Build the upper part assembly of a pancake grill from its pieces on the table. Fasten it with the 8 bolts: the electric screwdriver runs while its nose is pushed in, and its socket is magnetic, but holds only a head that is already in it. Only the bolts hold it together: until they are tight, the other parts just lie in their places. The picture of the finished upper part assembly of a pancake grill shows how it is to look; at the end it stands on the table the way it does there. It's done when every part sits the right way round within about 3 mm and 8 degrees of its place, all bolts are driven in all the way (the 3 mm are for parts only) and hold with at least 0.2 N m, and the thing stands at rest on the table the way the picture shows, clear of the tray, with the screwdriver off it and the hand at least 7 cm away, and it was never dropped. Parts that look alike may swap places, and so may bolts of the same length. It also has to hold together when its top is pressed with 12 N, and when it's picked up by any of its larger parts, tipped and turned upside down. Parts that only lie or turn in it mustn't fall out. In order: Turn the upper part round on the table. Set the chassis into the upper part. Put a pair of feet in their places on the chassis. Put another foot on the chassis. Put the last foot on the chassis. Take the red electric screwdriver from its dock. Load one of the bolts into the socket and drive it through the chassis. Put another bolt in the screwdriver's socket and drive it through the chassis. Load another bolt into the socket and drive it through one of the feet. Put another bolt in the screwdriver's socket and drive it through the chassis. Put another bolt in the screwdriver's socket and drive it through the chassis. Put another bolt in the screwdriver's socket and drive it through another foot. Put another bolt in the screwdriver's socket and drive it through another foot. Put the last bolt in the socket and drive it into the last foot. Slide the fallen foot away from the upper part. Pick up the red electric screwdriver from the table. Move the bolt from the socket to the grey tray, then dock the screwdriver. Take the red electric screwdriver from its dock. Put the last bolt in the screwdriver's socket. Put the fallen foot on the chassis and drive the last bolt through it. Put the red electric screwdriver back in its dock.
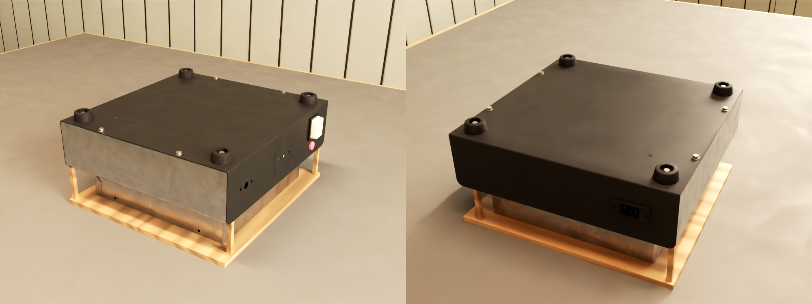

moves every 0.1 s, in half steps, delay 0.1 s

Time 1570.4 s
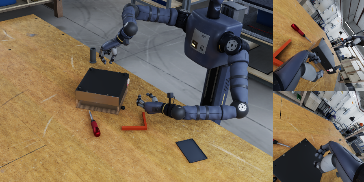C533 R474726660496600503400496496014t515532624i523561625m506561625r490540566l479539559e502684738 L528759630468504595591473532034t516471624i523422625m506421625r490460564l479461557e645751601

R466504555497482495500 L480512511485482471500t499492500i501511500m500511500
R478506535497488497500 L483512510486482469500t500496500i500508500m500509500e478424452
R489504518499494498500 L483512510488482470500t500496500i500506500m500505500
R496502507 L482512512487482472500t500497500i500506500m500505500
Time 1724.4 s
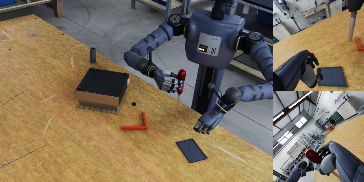C533 R562701578597503478478496403023t515527624i522566625m504563625r488563622l472563609e508730686 L589750557481596520572500569002t517465606i518440608m506457574r490460566l479461560e687713600

L505448497
L502466499
L502482501
hold
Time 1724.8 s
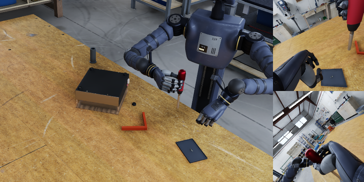C533 R563701578597503478478496403023t515527624i522566625m504563625r488563622l472563609e508731686 L589740556481596520572500569002t517465606i518440608m506457574r490460566l479461560e687709599

hold
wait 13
Rt504534486
hold
hold
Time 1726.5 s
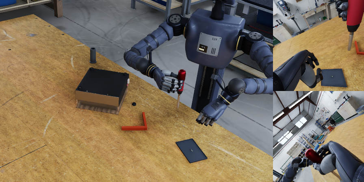C533 R562701578597503478478496403023t516527624i522566625m504563625r488563622l472563609e508730686 L589740556481596520572500569002t517465606i518440608m506457574r490460566l479461560e687709599

Rt503534486
Ri498480492r500495498
hold
hold
hold
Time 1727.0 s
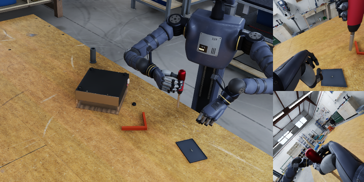C533 R562701578597503478478496403022t516527624i520566624m504563625r487562621l472563609e508730686 L589740556481596520572500569002t517465606i518440608m506457574r490460566l479461560e687709599

Rt502534486i501480493m501492497
hold
hold
Rm500492497
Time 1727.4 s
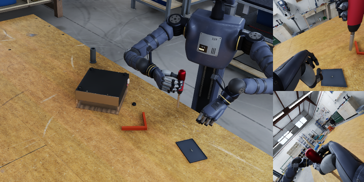C533 R562701578597503478478496403023t516527624i520566624m505563625r487562621l472563609e508730686 L589740556481596520572500569002t517465606i518440608m506457574r490460566l479461560e687709599

hold
hold
hold
hold
hold
hold
hold
hold
hold
hold
Rt502534486
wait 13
Rr501496499
Rt501534487
hold
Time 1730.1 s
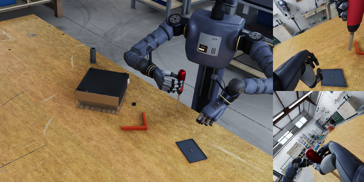C533 R562701578597503478478496403023t516527624i521566624m504563625r487563621l472563609e508730686 L589740556481596520572500569002t517465606i518440608m506457574r490460566l479461560e687709599

Rr500494498
hold
Rt503534486
hold
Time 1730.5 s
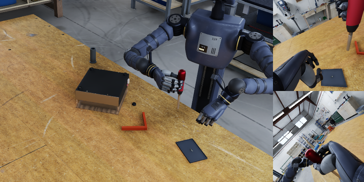C533 R562701578597503478478496403023t514527624i521565624m504563625r487563622l472563609e508730686 L589740556481596520572500569002t517465606i518440608m506457574r490460566l479461560e687709599

Rr501494498
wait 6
B500500499
R497498503 L496500501 B500500494
R487498509500502500500t504534486 L484498504500504500500e487492496 B500500485
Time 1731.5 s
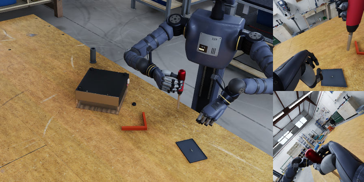C533 R562701578597503477478496403023t515527624i521565624m504563625r487563622l472563609e508730686 L589740556481596520572500569002t517465606i518440608m506457574r490460566l479461560e687709599

R470498517500506500500 L466498511500506500500 B500500474
R456500523500508500500 L452498516498508499500 B500500464
R453500527500508500500 L447500519499508498500 B500500455
R459498528500508500500 L451498520500508500500 B500500447
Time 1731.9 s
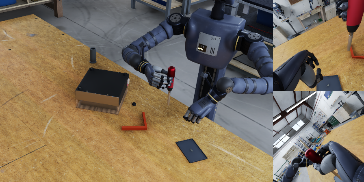C533 R548701585595503468468496405023t515527624i521566624m504563625r487563622l472563609e503731699 L572740561483596522579500561002t517465606i518440608m506457574r490460566l479461560e673708595

R465496528500508500500 L457498519500508500500 B500500440
R472498527500508500500 L463498521500508500500 B500500434
R476498527498506499500 L467498522500506500500 B500500428
R479498525498506499500 L471500521500506500500 B500500423
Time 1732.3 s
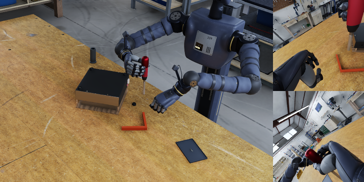C533 R519701607584503446446496416023t515527624i521566624m504563625r487563622l472563609e499730729 L537740578489596526591499541002t517465606i518440608m506457574r490460566l479461560e642708590

R483498522 L478500519 B500500420
R488496520500504500500 L485498517499504502500 B500500419
R496496513 L493498511 B500500419
L498498506 B500500419
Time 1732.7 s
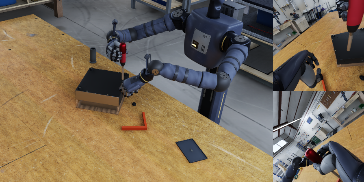C533 R492701641567502426426496433023t515527624i521566624m504563625r487563622l472563609e506731763 L502740608496596528599499515002t517465606i518440608m506457574r490460566l479461560e607708593

B500500422
R504498495 L505500495 B500500425
R506498487500498500500 L509500488500498500500 B500500430
R508498479500496500500 L512498480500496500500 B500500436
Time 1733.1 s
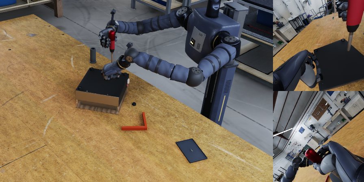C533 R478701676547502412412496453022t515527624i521566624m504563625r487563622l472563609e519731791 L480740641503596528600500491002t517465606i518440608m506457574r490460566l479461560e578708601

R507498473500494500500 L514498473500494500500 B500500443
R507498467500494500500e487496478 L515500467500494500500e521494477 B500500451
R506498462500494500500 L516500463500494500500 B500500460
R505498458502494501500 L516498457500492500500 B500500470
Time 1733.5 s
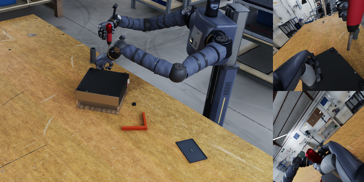C533 R473701697535502406406496465022t515527624i521566624m504563625r487563622l472563609e531731805 L470740663507596527597500477002t517465606i518440608m506457574r490460566l479461560e561708608

R507496452502492501500 L517498453500492500500 B500500479
R507498450500492500500 L518500449500492500500 B500500489
R507500450500492500500 L518500449500492500500
R508498457500492500500 L519500455500492500500
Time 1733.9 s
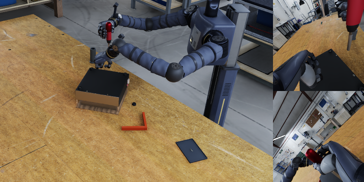C533 R473701698534503406406496466022t515527624i521566624m504563625r487563622l472563609e533731804 L470740664507596527597500476002t517465606i518440608m506457574r490460566l479461560e559708606

R506498471500494500500 L512498470500494500500
R504498487 L506498485
R501498498
R500498500 L502500501500500500500
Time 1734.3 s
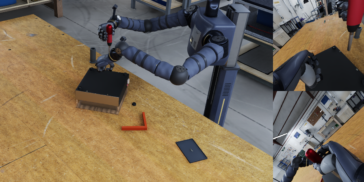C533 R474701691538503407408496462022t515527624i521566624m504563625r487563622l472563609e531731798 L472740657506596527598500481002t517465606i518440608m506457574r490460566l479461560e563708602

hold
hold
hold
R501498502
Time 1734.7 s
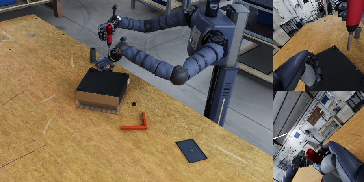C533 R474701691538503407407496462022t515527624i521566624m504563625r487563622l472563609e531731798 L472740657506596527598500481002t517465606i518440608m506457574r490460566l479461560e563708602

hold
R500498500
R499498502
R497498512500502500500
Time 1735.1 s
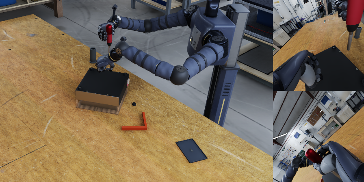C533 R474701691538503407407496462022t515527624i521566624m504563625r487563622l472563609e531731798 L472740657506596527598500481002t517465606i518440608m506457574r490460566l479461560e563708602

R493498527500504500500
R485498546499508502500
R477500562499512502500
R471500577502514501500
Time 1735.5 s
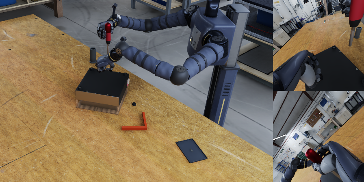C533 R471701698534503406406496466022t515527624i521566624m504563625r487563622l472563609e532731801 L472740657506596527598500481002t517465606i518440608m506457574r490460566l479461560e563708602

R467498589502514501500
R467500590499514502500
R467500589499516502500t504534487e523496544
R469498589501516502500
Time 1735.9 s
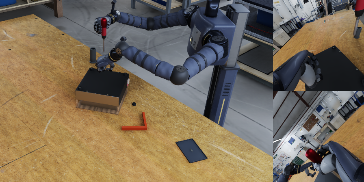C533 R464701717523503403403495477022t515527624i521566624m504563625r487563622l472563609e537731810 L472740657506596527598500481002t517465606i518440608m506457574r490460566l479461560e563708602

R469496589501516502500
R470496587500516500500
R470498585500516500500
R470498585499516502500
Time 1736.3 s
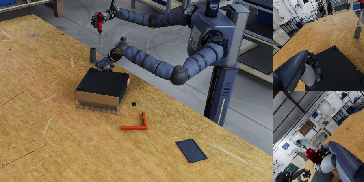C533 R456701735511504401401495489022t516527624i521566624m504563625r487563622l472563609e542730819 L472740657506596527598500481002t517465606i518440608m506457574r490460566l479461560e563708602

R468498587499516502500e516490523
R467498589501516502500
R468500587501516502500
R469508581500514500500t503534486
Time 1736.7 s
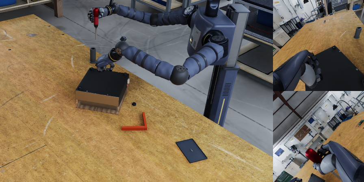C533 R449701754499505400400493501022t516527624i521566624m504563625r487563622l472563609e545728824 L472740657506596527598500481002t517465606i518440608m506457574r490460566l479461560e563708602

R473518569500512500500
R482538551500510500500
R491554533499506502500
R495560517499504502500
